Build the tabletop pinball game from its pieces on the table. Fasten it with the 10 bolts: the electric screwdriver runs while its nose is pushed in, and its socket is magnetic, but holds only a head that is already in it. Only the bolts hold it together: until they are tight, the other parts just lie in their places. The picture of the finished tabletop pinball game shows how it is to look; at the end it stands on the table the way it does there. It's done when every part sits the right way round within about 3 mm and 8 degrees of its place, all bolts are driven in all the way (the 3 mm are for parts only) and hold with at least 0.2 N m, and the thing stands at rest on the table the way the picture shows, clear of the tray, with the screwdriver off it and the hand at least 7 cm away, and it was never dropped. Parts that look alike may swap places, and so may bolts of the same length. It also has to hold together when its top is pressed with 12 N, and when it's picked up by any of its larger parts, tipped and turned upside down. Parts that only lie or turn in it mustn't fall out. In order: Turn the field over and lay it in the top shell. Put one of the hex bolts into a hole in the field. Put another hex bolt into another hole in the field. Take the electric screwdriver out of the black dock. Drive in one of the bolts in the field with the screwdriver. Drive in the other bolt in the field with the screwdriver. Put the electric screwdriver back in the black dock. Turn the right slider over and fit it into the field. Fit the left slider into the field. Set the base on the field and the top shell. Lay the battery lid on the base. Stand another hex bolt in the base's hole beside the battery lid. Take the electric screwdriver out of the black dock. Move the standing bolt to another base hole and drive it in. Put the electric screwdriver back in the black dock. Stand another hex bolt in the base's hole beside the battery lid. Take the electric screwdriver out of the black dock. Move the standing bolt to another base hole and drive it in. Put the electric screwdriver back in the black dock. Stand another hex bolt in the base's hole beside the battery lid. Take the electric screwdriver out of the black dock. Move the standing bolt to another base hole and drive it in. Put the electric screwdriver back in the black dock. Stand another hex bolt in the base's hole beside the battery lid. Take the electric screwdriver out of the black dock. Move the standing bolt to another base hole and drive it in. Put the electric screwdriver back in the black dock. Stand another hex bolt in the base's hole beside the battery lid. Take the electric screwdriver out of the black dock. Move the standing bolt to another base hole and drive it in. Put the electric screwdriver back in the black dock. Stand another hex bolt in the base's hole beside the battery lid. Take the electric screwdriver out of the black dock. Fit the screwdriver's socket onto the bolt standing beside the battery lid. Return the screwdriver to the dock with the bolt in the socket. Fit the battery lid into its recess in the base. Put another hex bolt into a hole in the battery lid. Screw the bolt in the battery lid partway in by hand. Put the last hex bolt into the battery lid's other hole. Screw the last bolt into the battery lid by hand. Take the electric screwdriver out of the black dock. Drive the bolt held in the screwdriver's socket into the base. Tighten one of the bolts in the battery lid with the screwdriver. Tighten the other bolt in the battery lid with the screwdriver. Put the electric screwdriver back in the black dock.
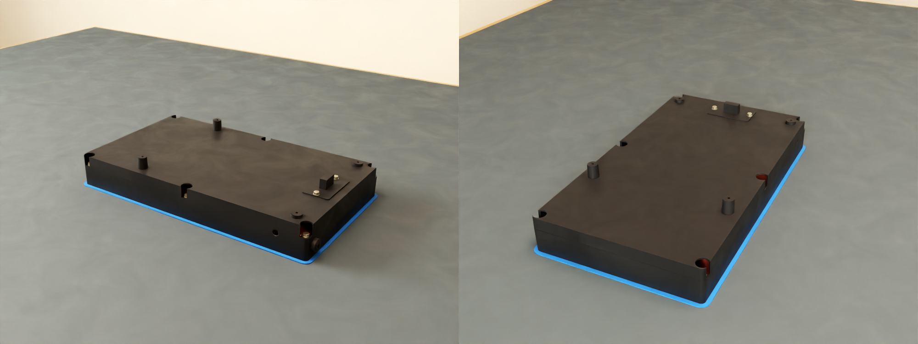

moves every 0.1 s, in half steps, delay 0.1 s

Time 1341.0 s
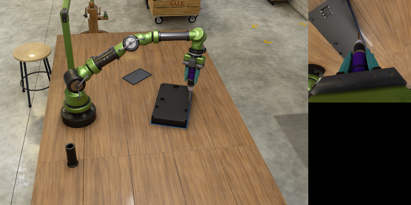C537 R550738610491598481593502463039e479691615

R502498501
R502496501
R500494500
R500494500
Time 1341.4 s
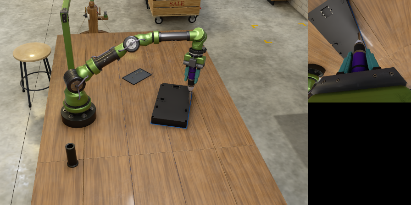C537 R550738610490598481593502463039e479692614

hold
hold
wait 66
R500490500
R499476497
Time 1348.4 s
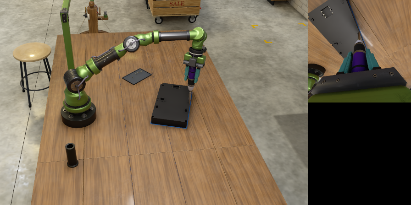C537 R550737610490598481593502463039e479692614

R492464487500504500500
R479458468500510500500
R467460447502514501500
R456464429500518500500
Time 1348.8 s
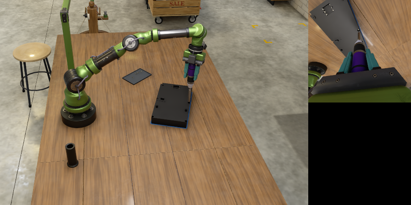C537 R548731606490598481592502460039e478688613

R447468418500522500500
R443468416500522500500
R441470418499524502500
R435474420499526502500e459460489
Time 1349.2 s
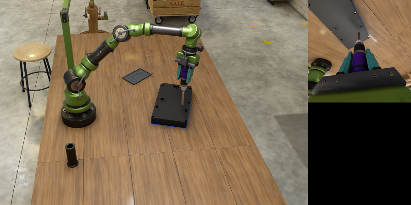C537 R538724589488598484584502446039e468675610

R431478421500526500500
R430478425500526500500
R425482425499528502500
R423486427497528501500
